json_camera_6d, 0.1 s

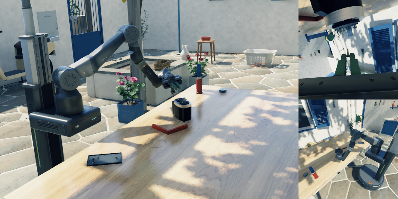R 158 -67 1962, 26 37 -89, 95 -27 16, 8. Base. Camera 1441, -5 -96 -29
{"arm": {"position": [0.158, -0.067, 1.962], "rotation": [0.184, 0.889, 0.419, 0.949, -0.272, 0.161], "gripper": 0.008}, "base": [0.000, 0.000, 0.000]}

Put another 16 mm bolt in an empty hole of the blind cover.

{"arm": {"position": [0.176, -0.069, 1.988], "rotation": [0.076, 0.946, 0.315, 0.954, -0.161, 0.252], "gripper": 0.000}, "base": [0.000, 0.000, 0.000]}
